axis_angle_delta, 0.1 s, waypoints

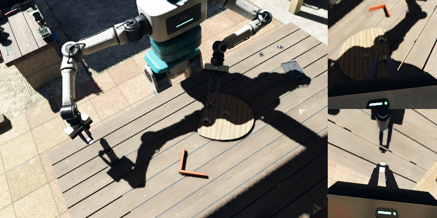R 246 -696 81, 0 0 -100, 30 -96 0, 19. L 386 3 83, 42 -47 -78, -75 -67 0, 30. Base. Camera 1113 -584 1287, -54 21 -81, 51 85 -12

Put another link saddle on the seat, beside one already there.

right position: 4.3 8.5 0.3; rotation: 0.45 -0.19 -0.87 0.6; gripper: 0.0
left position: -2.4 9.2 1.3; rotation: 0.72 0.68 0.14 11.0; gripper: 3.6
base: 0.0 0.0 0.0
